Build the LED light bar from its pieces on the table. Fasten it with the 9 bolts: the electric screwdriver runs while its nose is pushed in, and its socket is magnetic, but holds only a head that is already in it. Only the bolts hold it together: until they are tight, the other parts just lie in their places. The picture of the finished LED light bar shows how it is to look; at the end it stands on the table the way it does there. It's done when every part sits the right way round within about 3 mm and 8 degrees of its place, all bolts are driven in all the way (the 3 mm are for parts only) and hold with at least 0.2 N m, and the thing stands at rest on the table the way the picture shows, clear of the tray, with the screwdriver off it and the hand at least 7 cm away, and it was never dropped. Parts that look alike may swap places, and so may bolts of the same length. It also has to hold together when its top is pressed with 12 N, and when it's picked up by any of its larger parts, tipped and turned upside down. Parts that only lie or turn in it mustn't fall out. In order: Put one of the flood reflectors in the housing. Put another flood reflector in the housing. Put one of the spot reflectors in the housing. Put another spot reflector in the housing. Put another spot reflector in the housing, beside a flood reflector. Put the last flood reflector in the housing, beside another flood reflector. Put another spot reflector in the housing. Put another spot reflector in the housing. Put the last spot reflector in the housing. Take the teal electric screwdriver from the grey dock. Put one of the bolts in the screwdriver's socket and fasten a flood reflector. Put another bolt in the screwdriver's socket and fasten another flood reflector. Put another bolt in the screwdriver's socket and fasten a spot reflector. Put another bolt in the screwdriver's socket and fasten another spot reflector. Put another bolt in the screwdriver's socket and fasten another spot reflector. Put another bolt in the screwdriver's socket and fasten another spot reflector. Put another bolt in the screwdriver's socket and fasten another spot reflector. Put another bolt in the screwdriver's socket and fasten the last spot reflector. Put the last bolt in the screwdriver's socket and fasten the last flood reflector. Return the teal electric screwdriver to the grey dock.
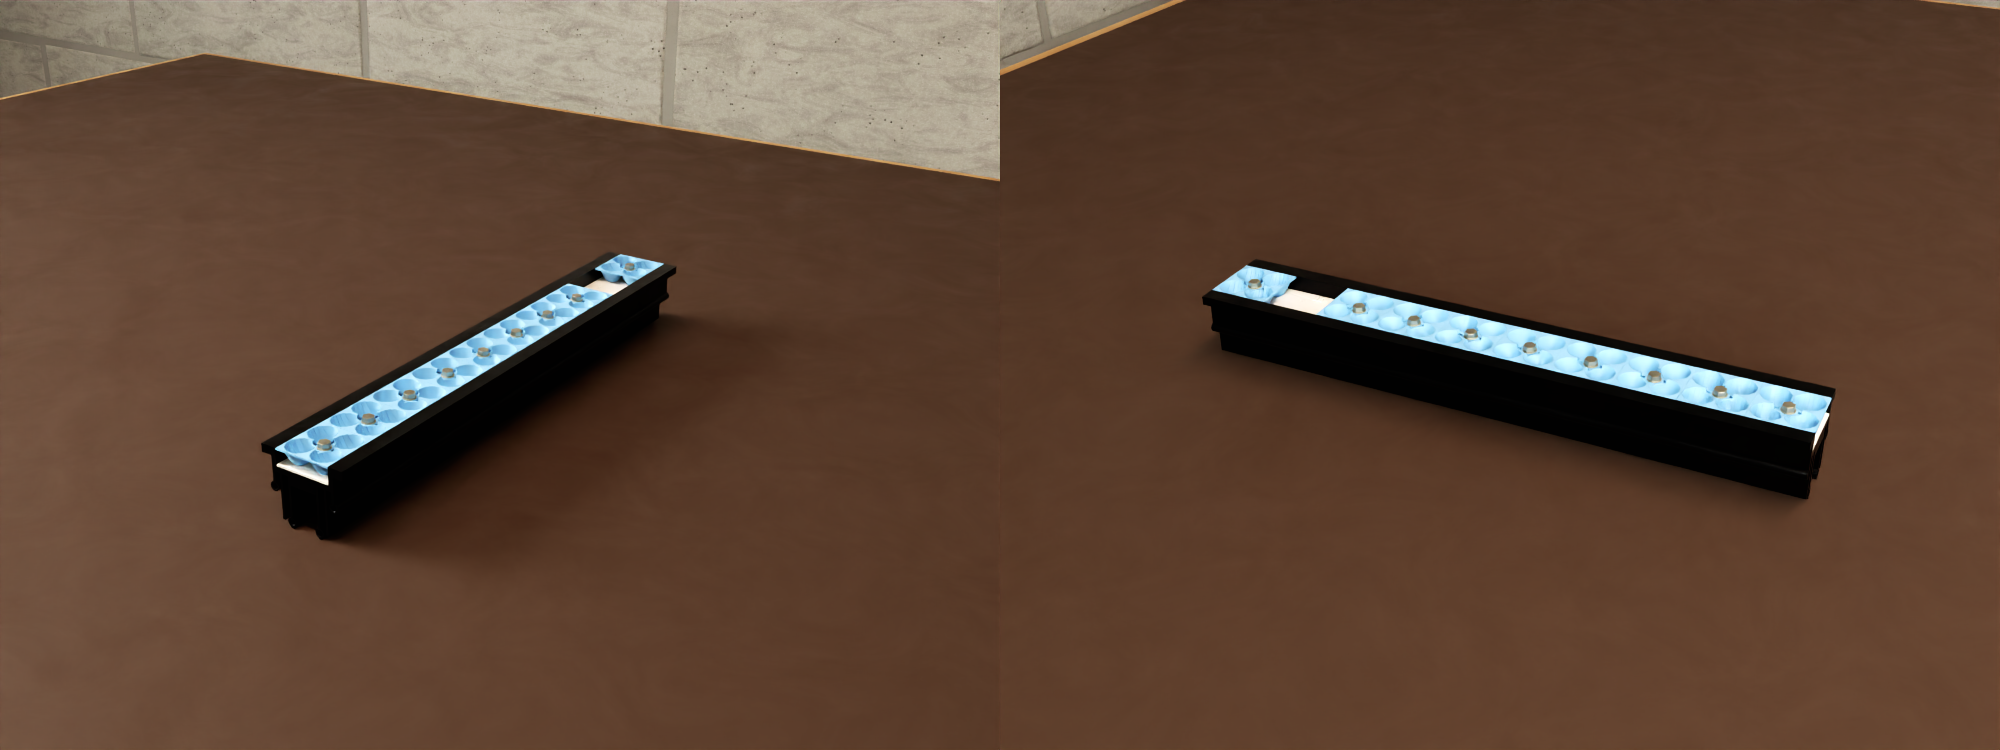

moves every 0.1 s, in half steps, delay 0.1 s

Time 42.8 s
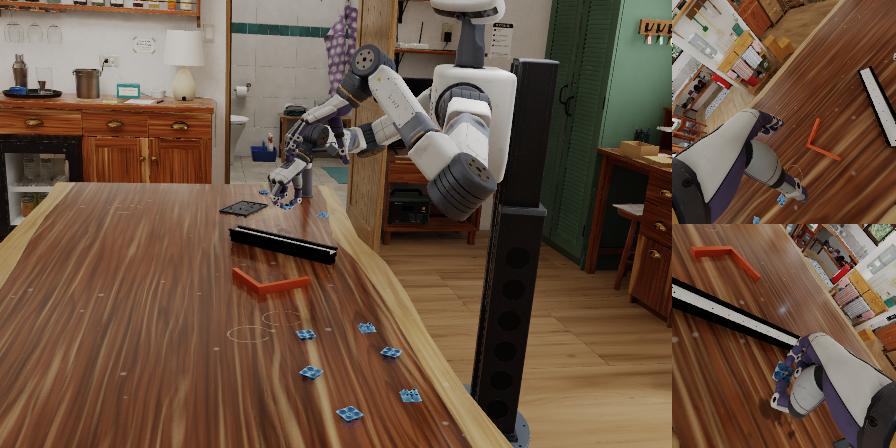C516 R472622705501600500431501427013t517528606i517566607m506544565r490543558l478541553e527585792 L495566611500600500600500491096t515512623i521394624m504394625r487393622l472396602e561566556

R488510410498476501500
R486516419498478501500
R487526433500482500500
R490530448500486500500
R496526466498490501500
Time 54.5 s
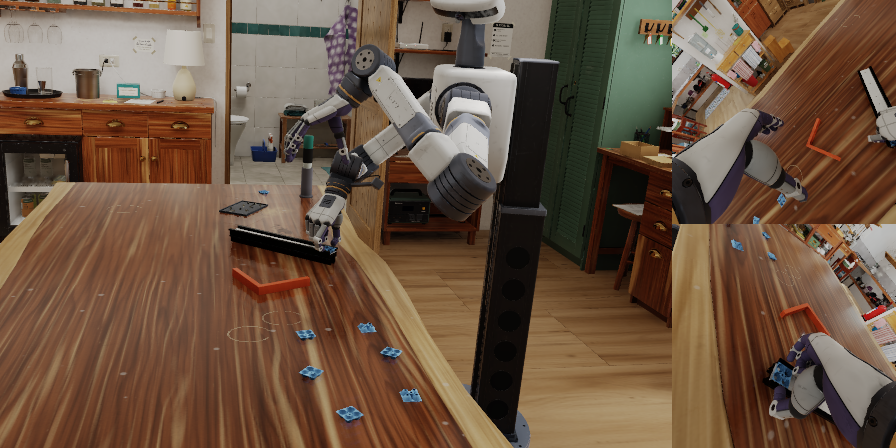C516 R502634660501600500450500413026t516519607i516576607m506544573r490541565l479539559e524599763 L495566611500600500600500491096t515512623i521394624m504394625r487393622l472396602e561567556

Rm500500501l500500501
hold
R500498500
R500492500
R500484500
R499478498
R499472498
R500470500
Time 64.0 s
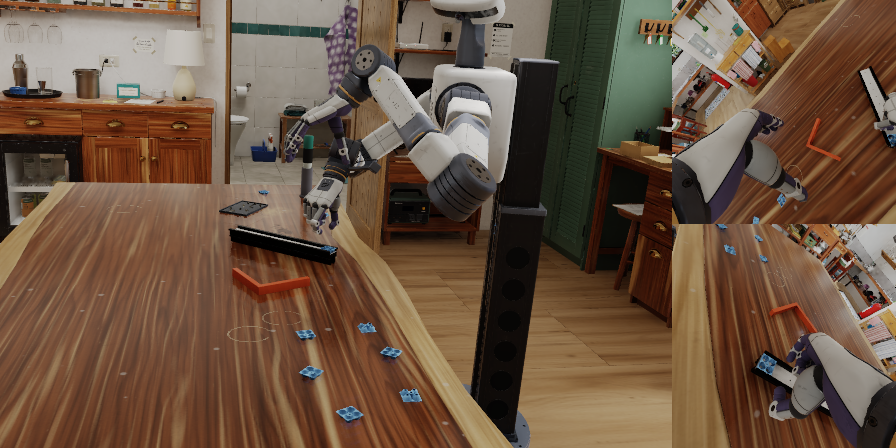C516 R499624672500600500448500415026t516518607i516575607m506544574r490541566l479539560e523594775 L495567611500600500600500491096t515512623i521394624m504394625r487393622l472396602e561567556

R482500602500508497500
R482504602502510499500
R480504603500510500500e543472587
R479504606500510500500
R478500607500510500500
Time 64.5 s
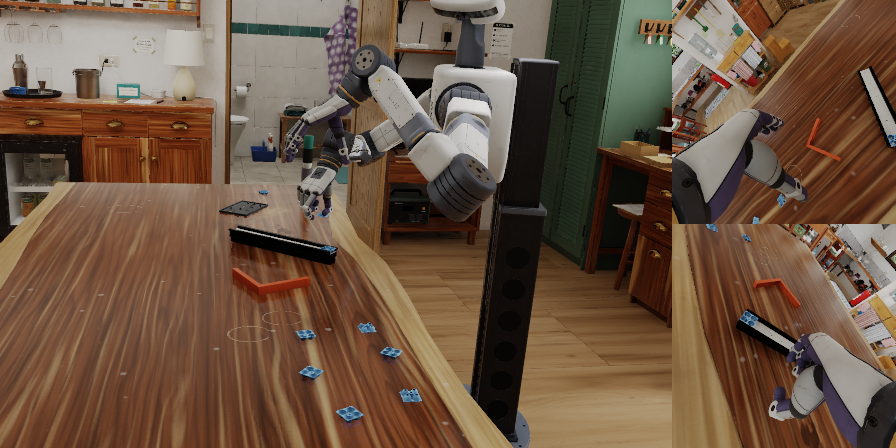C516 R494624698500600500441500419026t516518607i516575607m506544574r490541566l479539560e534588798 L495567611500600500600500491096t515512623i521394624m504394625r487393622l472396602e561567556

R478500604502508499500
R478498604502508499500
R480498603500510500500
R480498603500510500500
R478496607500510500500
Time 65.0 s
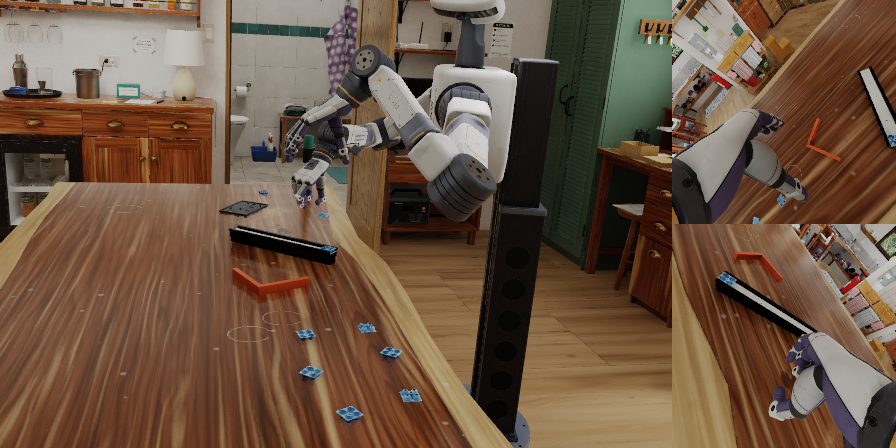C516 R489624723501600500435500424026t516518607i516575607m506544574r490541566l479539560e545581813 L495567611500600500600500491096t515512623i521394624m504394625r487393622l472396602e561567556

R475496609500510500500
R475498606500508500500
R475502606500508500500
R475502606500510500500
R478510599502510499500
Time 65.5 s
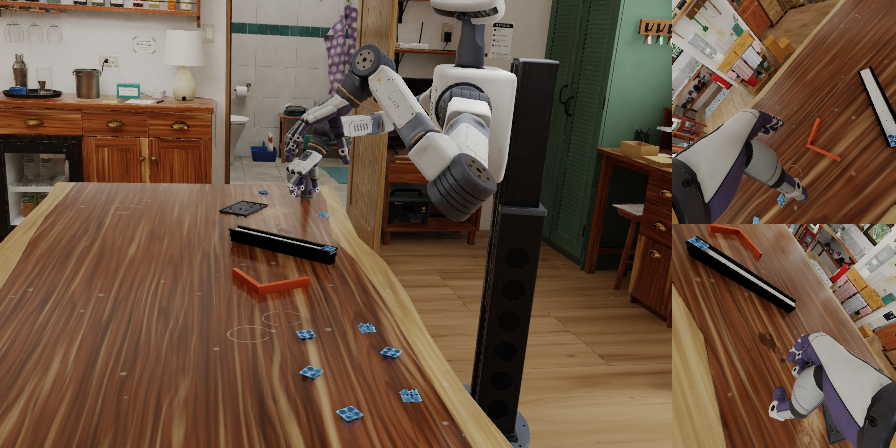C516 R482623753500600499428499430026t516518607i516575607m506544574r490541566l479539560e561569825 L495567611500600500600500491096t515512623i521394624m504394625r487393622l472396602e561567556

R483520586502508499500
R488530573500506500500
R489536564500506500500
R490534549
R492524533500504500500e501496502
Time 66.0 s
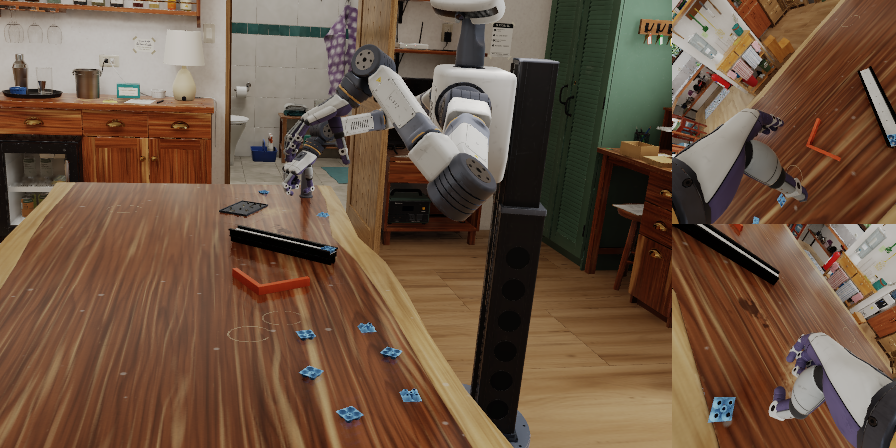C516 R478629773501600499424500435026t516518607i516575607m506544574r490541566l479539560e566567827 L495566611500600500600500491096t515512623i521394624m504394625r487393622l472396602e561567556

R494514516
hold
R500500500
hold
hold
hold
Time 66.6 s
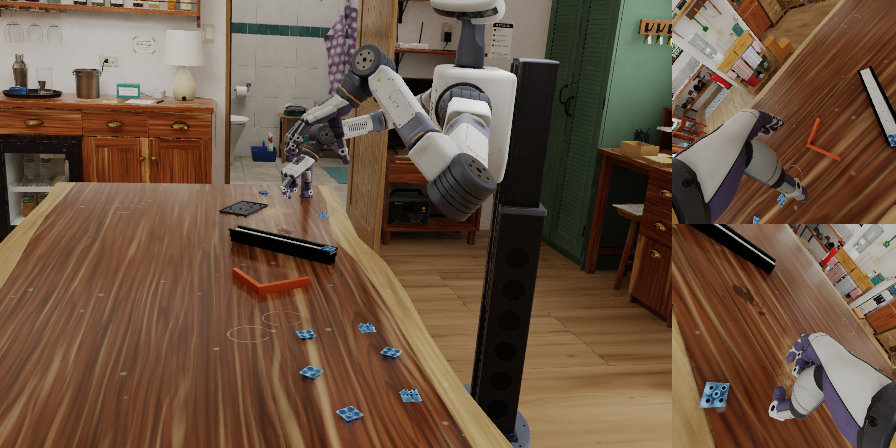C516 R477632777500600499423500436026t516518607i516575607m506544574r490541566l479539560e566566828 L495566611500600500600500491096t515512623i521394624m504394625r487393622l472396602e561566556

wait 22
R502500499500502500500t501510500i501491501
R506502498494510499500t501512500i501489501
R513504498489520498500i501488500
R523506498482536498500i501494500
R532510497473548497500i501496500
R537510496469556498500t500495499i501498499
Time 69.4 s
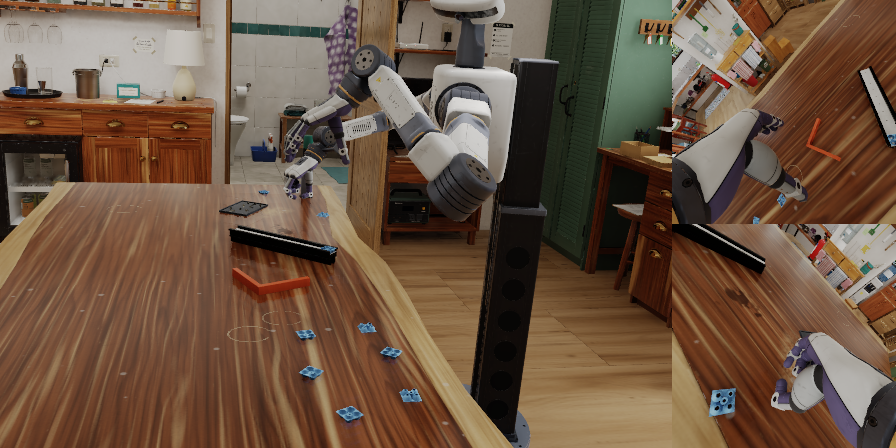C516 R479632776501600492415496448009t517530607i518563608m506544574r490541566l479539560e570565829 L495567611500600500600500491096t515512623i521394624m504394625r487393622l472396602e561567556

R538512498468560496500t500498499i501494498m500500498r500500498l500500498
R538510495470558496500t500502498i501493497m500500497r500500497l500500497e548492505
R538510495470556496500m500500497l501500497
R539508497470554496500t500505499m500500497r500500497l501500497
R539508497469554498500t500500501i499505502m500500502r500500502l500500502
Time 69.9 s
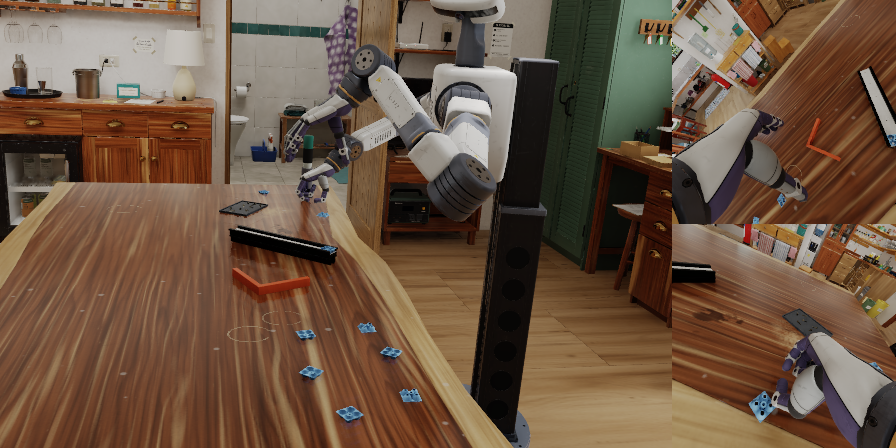C516 R490635774492593465400492503004t517531605i519556605m506544571r490540563l479539557e584561831 L495566611500600500600500491096t515512623i521394624m504394625r487393622l472396602e561567556

R538510495470554496500t500501501r500500502
R535512494472550495500t500500501m500500502
R525516494479538498500m500500502r500500502l500500502
R515520497490522500500
R506520498496508501500r500500501
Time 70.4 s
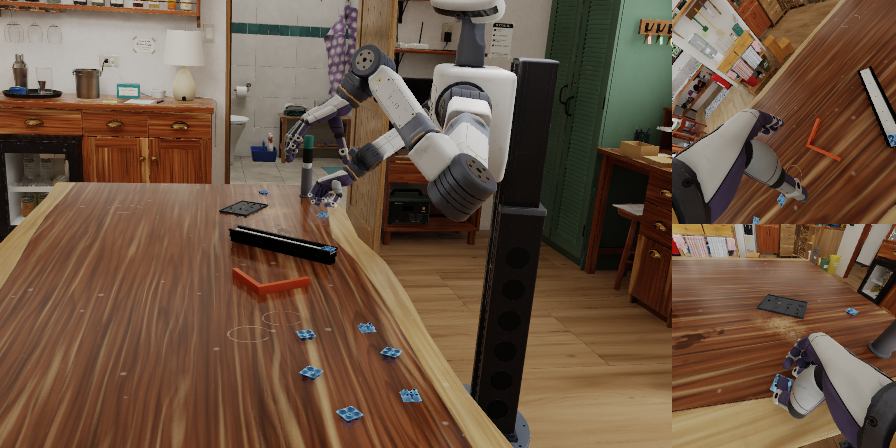C516 R497638772478585451409500541005t517532606i518561608m506543573r490540565l479539559e591563830 L495566611500600500600500491096t515512623i521394624m504394625r487393622l472396602e561567556

R500516500
R500510500
hold
hold
hold
hold
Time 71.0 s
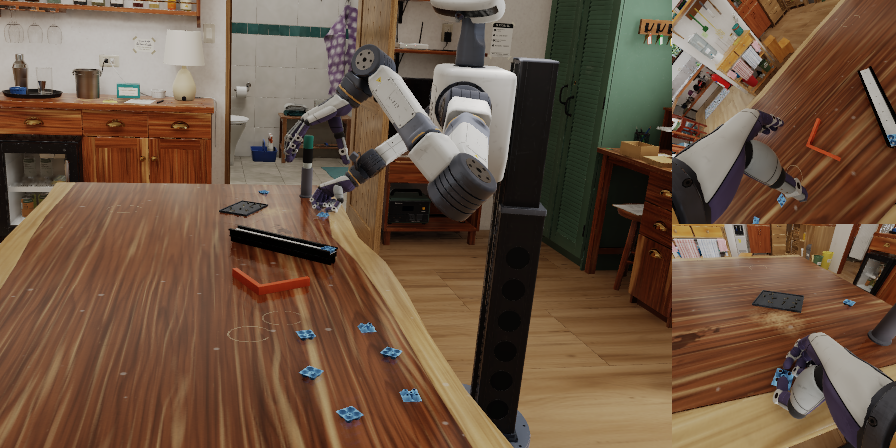C516 R498641772476584451410500544005t517532606i518561608m506543574r490540566l479539560e592566829 L495566611500600500600500491096t515512623i521394624m504394625r487393622l472396602e561567556

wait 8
R500502497
R500504497
R500508500
R501508502
R503508500
R500508500
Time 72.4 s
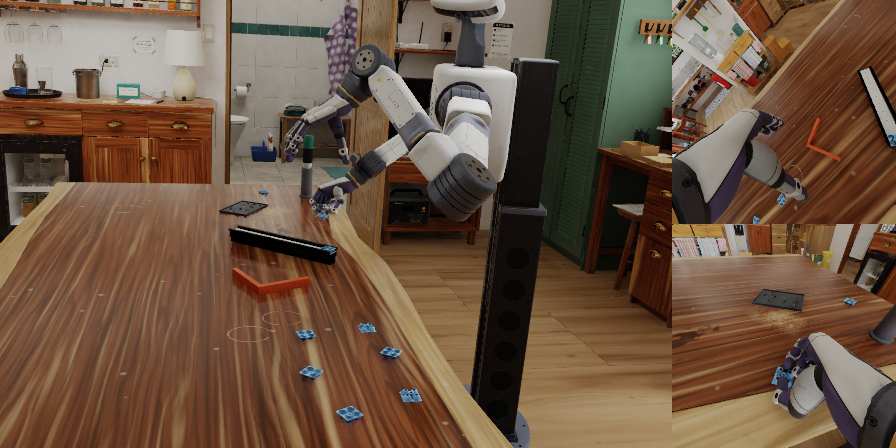C516 R498642772476584451410500544005t517532606i518561608m506543574r490540566l479539560e593567829 L495567611500600500600500491096t515512623i521394624m504394625r487393622l472396602e561567556

R500508500
R500500500
hold
Rt500501501i499500501
hold
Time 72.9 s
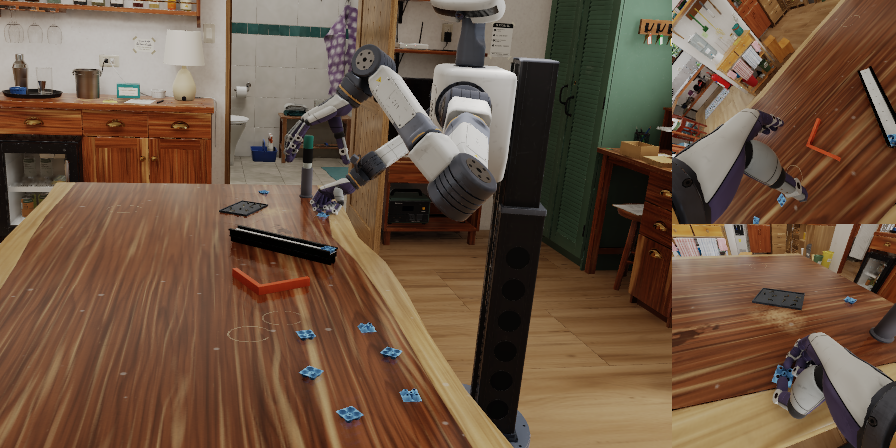C516 R498643772476584451410500544005t517532606i518561607m506543574r490540566l479539560e593568829 L495567611500600500600500491096t515512623i521394624m504394625r487393622l472396602e561567556

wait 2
Ri500501501
Rt500500499
hold
R500502500i499501501
R500504500t500501499i500499499
Rt500504498i500496498m500500498r500500498l500500498
Rt501506498i501494498m500500497r500500497l500500497
Rm500500497l501500497
R500504503t500504499m500500497r500500497l501500497
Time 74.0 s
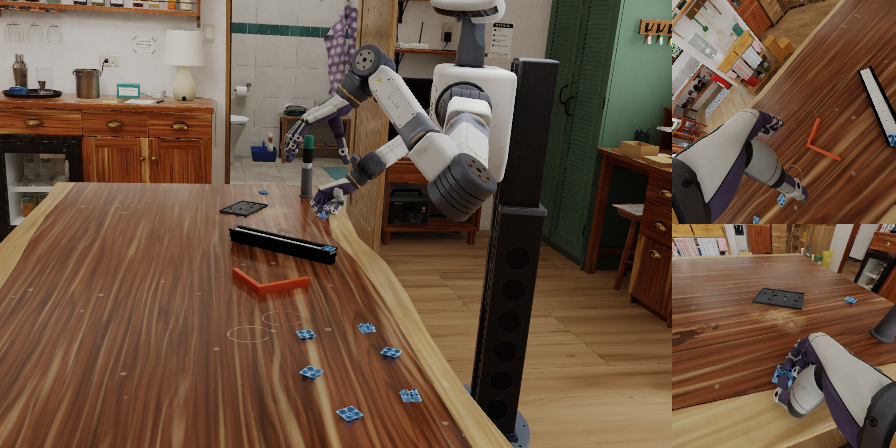C516 R498643772476584451410500544001t518535605i518559606m506543572r490540565l479539558e593568829 L495567611500600500600500491096t515512623i521394624m504394625r487393622l472396602e561567556

Rt500503499i501497499m500500497r500500497
Rm500500497l500500498
Ri500497499m500500497r500500497l500500498
Rt499503499i500496499m500500497l500500498
Rt499504499m500500497r500501497l500501498
Rm500500497r500501497l500501498
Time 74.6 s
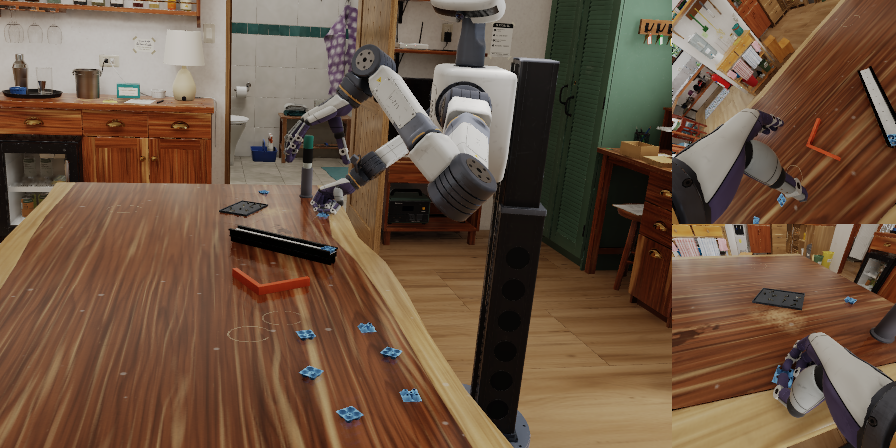C516 R498643772476584451410500544000t519537605i519557607m506543567r490540560l479539554e593568829 L495567610500600500600500491096t515512623i521394624m504394625r487393622l472396602e561567556

Rt500505498i501495498
Rm500501498r500501498l500501499
Rl500501499
Rt499505498r500501499
R500504500m500501499r500501499l500501499
hold
Rr500501499
hold
Re537546479
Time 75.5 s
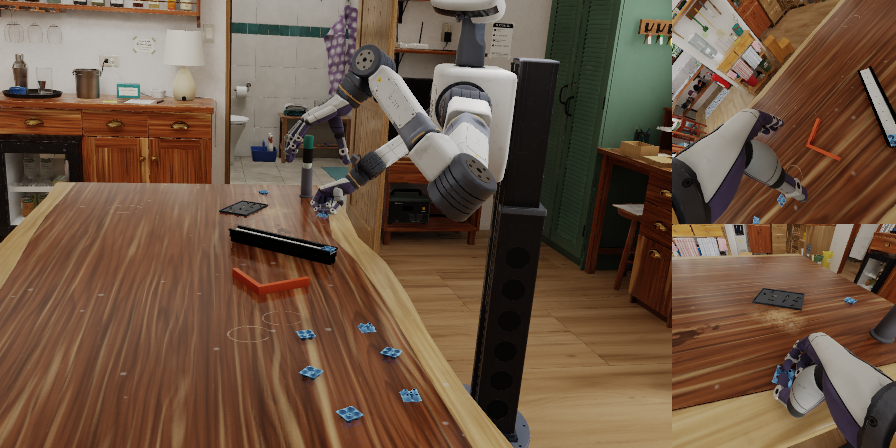C516 R498643772476584451410500544000t519537605i519557607m506545562r490543556l479542551e593568829 L495566611500600500600500491096t515512623i521394624m504394625r487393622l472396602e561567556

hold
R504502502t500504499i501496498
R501498502502500499500i500496498
R500494500t499503499i500497498
R499490498t499502499m500500501r500500501l500500501
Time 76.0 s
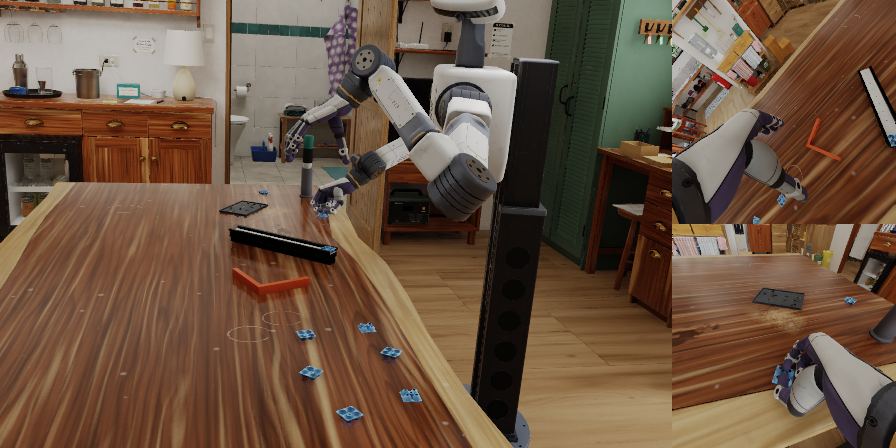C516 R498642772476584451410500544000t518537606i519557607m506545562r490543556l478542551e597573827 L495566611500600500600500491096t515512623i521394624m504394625r487393622l472396602e561567556

R498490497509496496500t500502499i501497499
R498492497522492489500m500499502
R496494498530488486500r500500501l500499501
R498494497531488485500t500503499
R499494496532488487500m500500501r500499501l500499501
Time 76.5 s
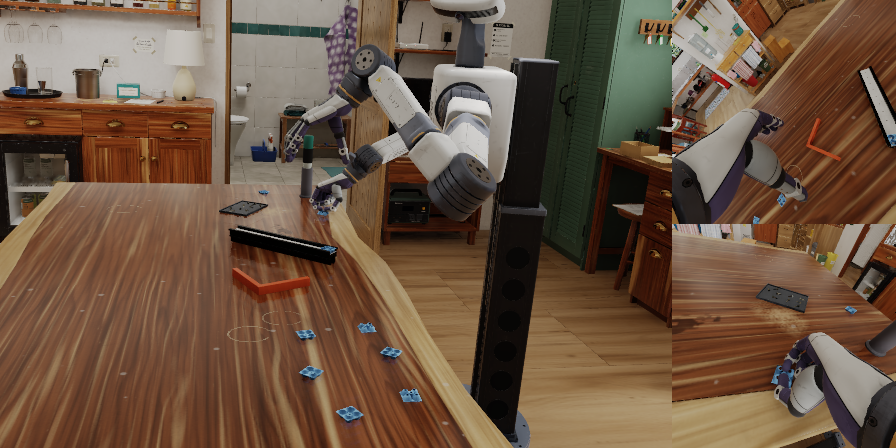C516 R498641772485592464408501539000t518537606i519556607m506544564r490543557l478541552e593572828 L495567611500600500600500491096t515512623i521394624m504394625r487393622l472396602e561566556

R500494497532488487500m500500501
R499496498533488488500l501500501
R497496500533488488500m500500501r500500501
R498496497532488490500
R499496496533488491500
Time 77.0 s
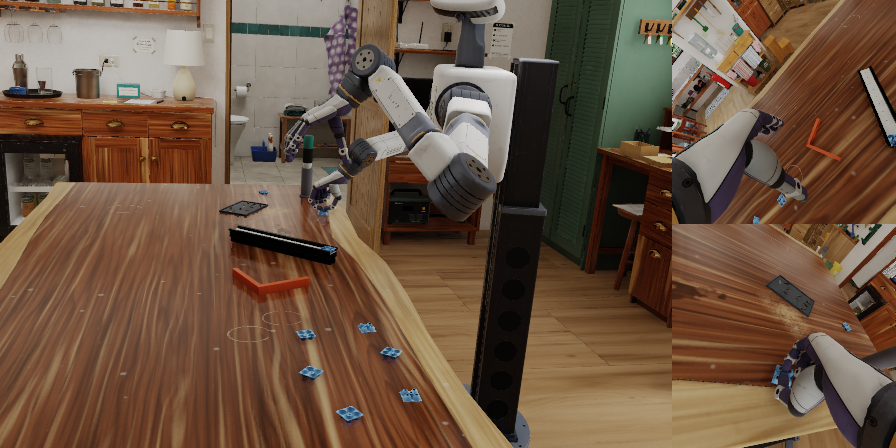C516 R499640772498600491404501529000t518537606i519557608m506544565r490542558l479541553e586578825 L495566611500600500600500491096t515512623i521394624m504394625r487393622l472396602e561566556

R500498497534488493500
R500498497536488492500t501503499
R498498497533488491500
R498498497534488493500
R500500497535488494500t501503498
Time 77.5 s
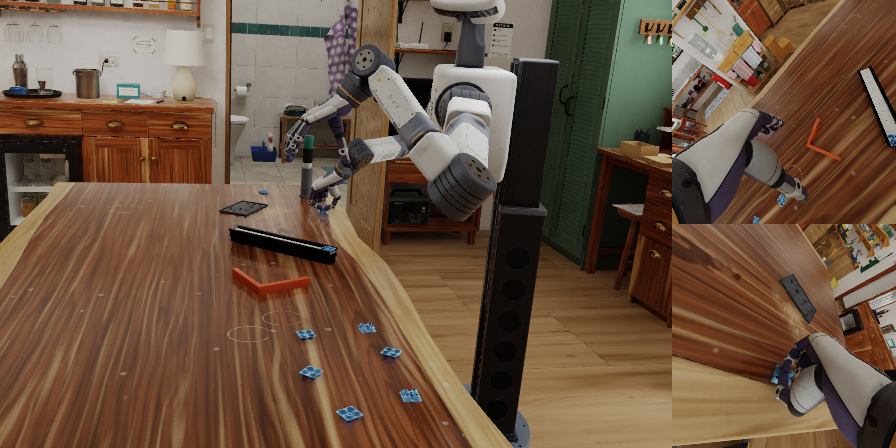C516 R499639773505597525401501517000t518537606i519557608m506544566r490542559l479541553e576588819 L495566611500600500600500491096t515512623i521394624m504394625r487393622l472396602e561566556

R501498494535488494500
R501500494534488496500
R501502494534488496500
R502502496535488497500
R500502497535488497500e476512483
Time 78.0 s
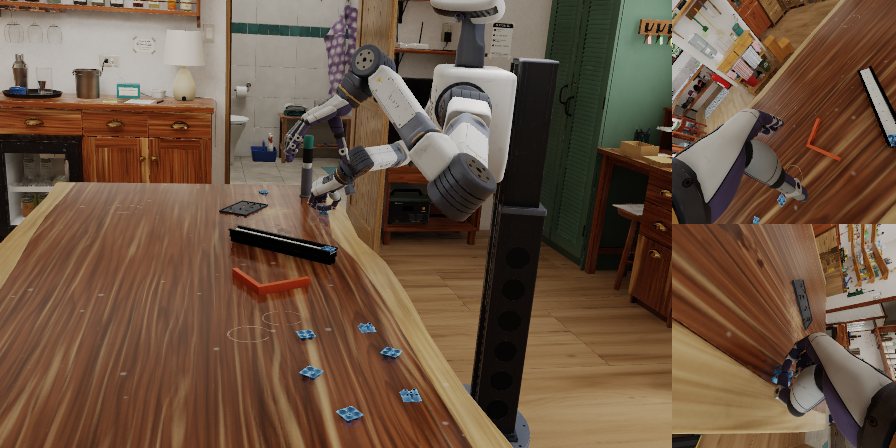C516 R499639773504586551400501507000t519537606i519557608m506544566r490542559l479541553e571594814 L495566611500600500600500491096t515512623i521394624m504394625r487393622l472396602e561566556

R500502497534488500500
R500502497534488500500
R502504496534488500500
R500504497534488500500
R502504499524492500500
